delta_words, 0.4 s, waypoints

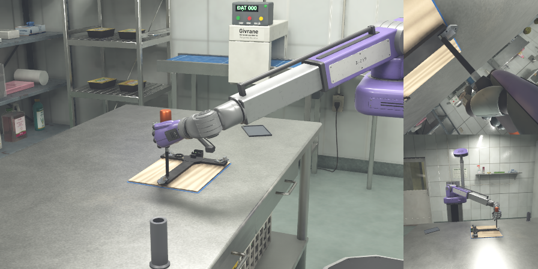R -130 502 1704, -28 11 96, -88 37 -30, 0, tips 36 65 102, 19 31 74, 6 28 74, -8 26 70, -20 27 69. Base. Camera 652, 0 28 96, 100 1 0

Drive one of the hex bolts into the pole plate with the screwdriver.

R down 2 away 2 tipaway 0t498503498i501499496m500500499r500503483l503500484 B500500500
